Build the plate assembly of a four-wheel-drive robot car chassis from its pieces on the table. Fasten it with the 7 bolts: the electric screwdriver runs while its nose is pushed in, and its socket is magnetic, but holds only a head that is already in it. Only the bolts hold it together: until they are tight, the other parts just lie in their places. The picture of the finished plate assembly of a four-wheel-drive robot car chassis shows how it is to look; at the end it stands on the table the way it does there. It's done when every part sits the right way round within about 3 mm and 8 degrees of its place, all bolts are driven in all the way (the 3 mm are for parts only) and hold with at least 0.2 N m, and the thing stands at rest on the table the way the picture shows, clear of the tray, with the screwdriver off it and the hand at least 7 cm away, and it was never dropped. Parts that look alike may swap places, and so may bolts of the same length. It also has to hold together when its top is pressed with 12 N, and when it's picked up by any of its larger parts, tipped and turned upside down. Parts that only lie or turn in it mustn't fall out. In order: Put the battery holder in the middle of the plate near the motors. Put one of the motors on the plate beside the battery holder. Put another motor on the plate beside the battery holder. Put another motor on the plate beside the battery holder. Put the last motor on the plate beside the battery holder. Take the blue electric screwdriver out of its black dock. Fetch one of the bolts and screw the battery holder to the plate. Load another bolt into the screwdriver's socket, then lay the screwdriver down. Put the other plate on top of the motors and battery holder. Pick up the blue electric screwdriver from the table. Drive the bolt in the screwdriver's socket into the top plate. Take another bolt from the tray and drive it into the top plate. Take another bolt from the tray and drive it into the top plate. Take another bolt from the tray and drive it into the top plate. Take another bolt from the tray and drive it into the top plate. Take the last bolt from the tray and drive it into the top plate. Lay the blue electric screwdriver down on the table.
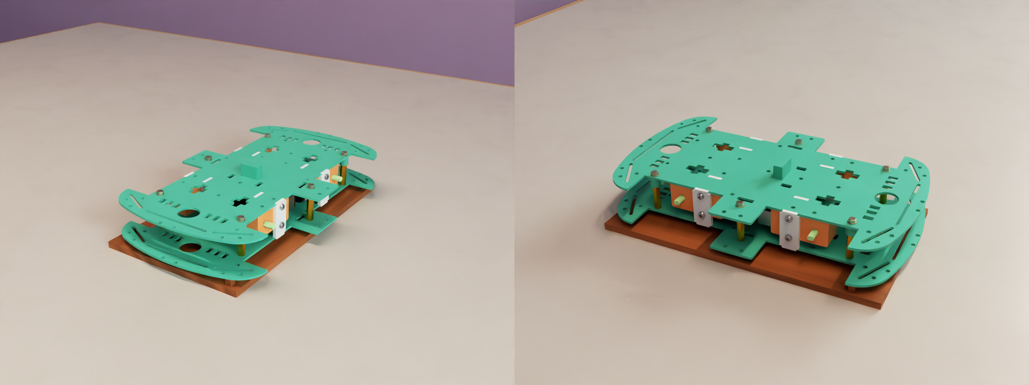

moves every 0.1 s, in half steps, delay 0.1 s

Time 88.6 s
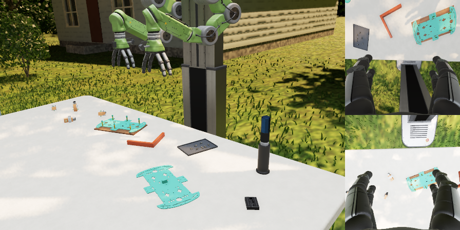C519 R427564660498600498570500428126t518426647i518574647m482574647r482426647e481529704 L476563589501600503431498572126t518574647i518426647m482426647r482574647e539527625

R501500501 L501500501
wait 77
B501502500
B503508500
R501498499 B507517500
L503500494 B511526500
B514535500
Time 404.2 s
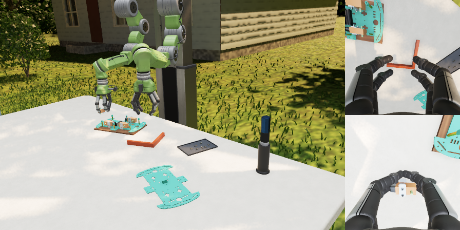C519 R394626652497600492478491403000t518496646i518507646m482537646r482463646e431552725 L463601561499600502595502470043t518529646i518471647m482471647r482529647e489549629

R501468486491448487500 L433486569525502510500
R502476482488438484500 L430484572527504508500
R501480480485432484500 L430484572527504508500
R501482480482430484500 L427484572526502511500
R501482480480430483500 L429484570526502511500
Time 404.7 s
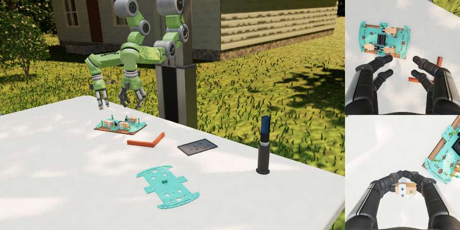C519 R396619649513598485520483403000t518496646i518507646m482537646r482463646e428551721 L447597577493598521594513469043t518529646i518471647m482471647r482529647e486542630

R504482480475432485500 L429484573526502511500
R504482480472434485500 L430484572526502511500
R504484480468434486500 L429486573526502511500
R501482477467436487500 L429486573526502511500e479494495
R502484479464436487500 L429486573526504511500
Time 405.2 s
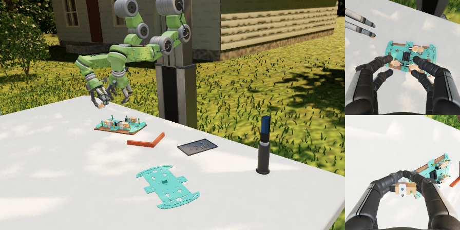C519 R396614644539589478569456443000t518496646i518507646m482537646r482463646e421552713 L427593597485589544591529472043t518529646i518471647m482471647r482529647e482537629

R501484480460438488500 L430486575526502511500
R502484479457442488500 L433486569525502510500
R504482480454444488500 L442488564522502510500
R504482480452444489500 L455488546517502509500
R504482480448446490500 L472490531512500508500
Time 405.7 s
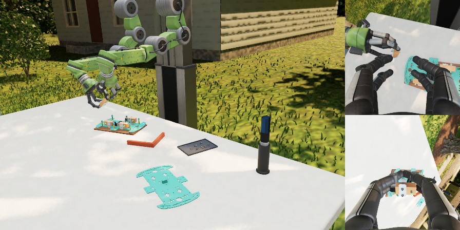C519 R397610639562574474578437504000t518496646i518507646m482537646r482463646e413552705 L409590615480577561588542477043t518529646i518471647m482471647r482529647e476536629

R504482478447450492500 L485494516
R504484478444454492500
R505484479445458490500
R505486482449462492500
R504490486461470495500
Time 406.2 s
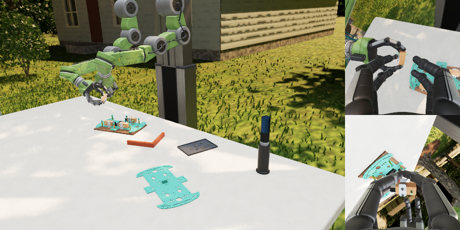C519 R397606633579555473558448562000t518496646i518507646m482537646r482463646e404552698 L406589618478574564587545479043t518529646i518471647m482471647r482529647e475536629

R502492490475480496500
R502494496487492498500
R503496500494498500500
R503500503
L503498503
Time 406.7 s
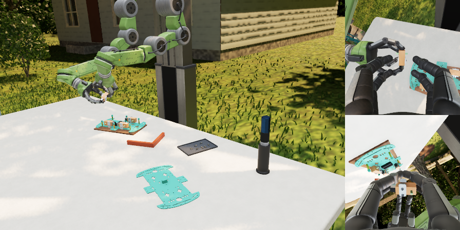C519 R397605631583549474548458577000t518496646i518507646m482537646r482463646e400552695 L406589617478574564587545479043t518529646i518471647m482471647r482529647e475536629

hold
hold
hold
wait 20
L501504507
L498512515
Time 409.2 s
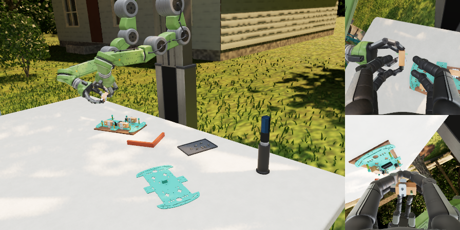C519 R397605631583549474548458577000t518496646i518507646m482537646r482463646e400552695 L406589618478574564587545479043t518529646i518471647m482471647r482529647e475536629

L493522525501500501500
L490530531503498503500
L490530531
L493522525
L496510514500500503500
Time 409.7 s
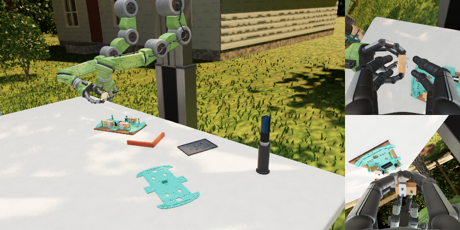C519 R397605631583549474549458577000t518496646i518507646m482537646r482463646e400552695 L404595624477572565586546480043t518529646i518471647m482471647r482529647e476540631

L501504507
hold
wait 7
L501500501
L500502503
L500504506
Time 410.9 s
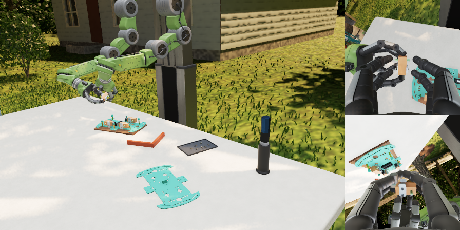C519 R397605631583549474549458577000t518496646i518507646m482537646r482463646e400552695 L404597625476572565586547480043t518529646i518471647m482471647r482529647e476541632

L498506510
L498508510
L498508510
L500506508
hold
